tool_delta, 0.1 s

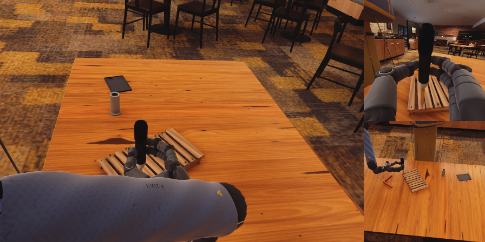R -54 520 573, -55 -1 84, 84 0 55, 23, tips 0 -23 176, 15 22 178, -15 23 177. Base. Camera 708, 6 58 81, 100 -10 0

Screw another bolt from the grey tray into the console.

R501495498500500500485t500522491i500483494m500483493 B500500500
